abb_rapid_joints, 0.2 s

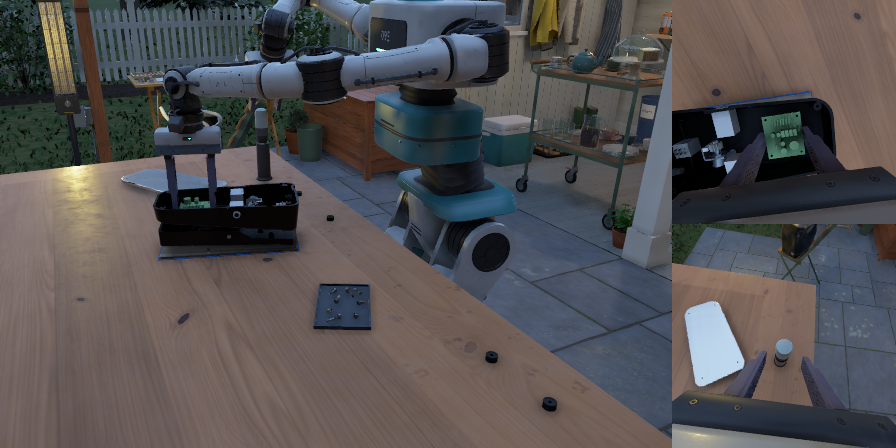R joints 132 57 -130 131 -91 99 -32, 354 -366 983, 6 -49 -87, -99 -12 0, 64. L joints 84 -1 -90 42 86 -85 124, 590 23 854, 1 -1 -100, 99 -16 1, 66. Torso joints 349. Base. Camera 646 1205 1282, -28 -88 -38, -95 30 0
T_ROB_R: MoveAbsJ [131.5,56.6,-129.5,130.8,-91.1,99.3,-31.8], vmax, fine, tool0;
T_ROB_R: g_MoveTo 63.7;
T_ROB_L: MoveAbsJ [83.5,-1.1,-90.2,42.3,85.5,-84.7,124.3], vmax, fine, tool0;
T_ROB_L: g_MoveTo 65.7;
Set_torso [349.2];
Set_base [0.0,0.0,0.0];

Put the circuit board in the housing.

T_ROB_L: MoveAbsJ [83.5,-1.1,-90.2,42.3,85.5,-84.6,124.1], vmax, fine, tool0;
T_ROB_L: g_MoveTo 79.8;
Set_base [0.2,0.1,0.0];
